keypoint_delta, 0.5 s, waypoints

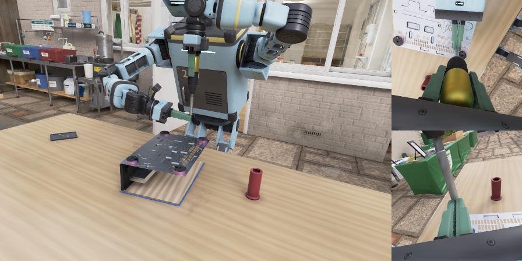R -14 275 883, 98 19 -12, -12 0 -99, 2. L -2 110 883, 0 100 -1, 29 1 96, 36. Base. Camera 480, 2 35 94, 100 -5 0

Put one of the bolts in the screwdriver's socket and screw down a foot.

R501503501499502496500502505 L500501500490499467511500536 B500500500
